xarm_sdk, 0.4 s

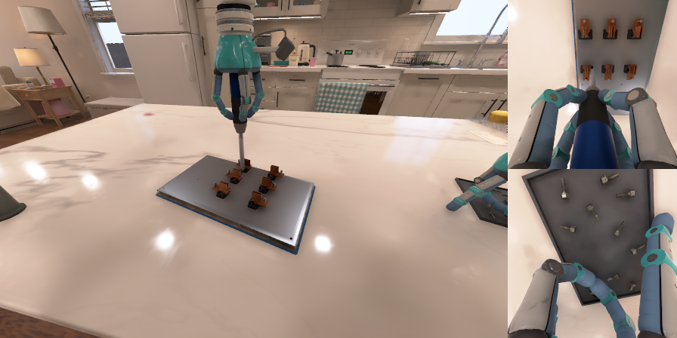R 442 -448 9, 0 0 -100, -100 -6 0, 0, tips 0 -5 110, 84 0 118, 0 6 110, -76 0 121. L 517 65 161, -2 -2 -100, -91 -41 2, 23, tips 0 19 122, 18 0 122, 0 -18 121, -19 0 121. Base. Camera 166 7 261, 83 7 -56, 8 -100 0
right.set_servo_cartesian([441.9, -447.8, 9.1, 180.0, -0.3, -86.8])
right.set_gripper_position(0)
right.move_thumb(0.0, -5.3, 109.7)
right.move_index(84.1, 0.0, 118.0)
right.move_middle(0.0, 5.8, 109.8)
right.move_ring(-76.3, 0.0, 121.3)
left.set_servo_cartesian([516.7, 65.4, 161.2, 178.7, -0.4, -65.8])
left.set_gripper_position(155)
left.move_thumb(0.0, 18.5, 122.0)
left.move_index(17.7, 0.0, 121.7)
left.move_middle(0.0, -17.9, 121.5)
left.move_ring(-18.8, 0.0, 121.4)
base.move(0.0, 0.0, 0.0)

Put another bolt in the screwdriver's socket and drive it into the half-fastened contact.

right.set_servo_cartesian([441.9, -447.5, 8.3, 180.0, -0.1, -86.7])
right.move_thumb(0.0, -1.8, 107.3)
right.move_index(83.6, 0.0, 117.9)
right.move_middle(0.0, -0.6, 105.1)
right.move_ring(-76.0, 0.0, 121.3)
left.set_servo_cartesian([517.1, 62.0, 161.2, 178.7, -0.3, -65.8])
left.set_gripper_position(55)
left.move_thumb(0.0, -7.8, 104.6)
left.move_index(-19.3, 2.0, 89.7)
left.move_middle(-1.0, 19.2, 89.5)
left.move_ring(19.2, 2.0, 87.4)
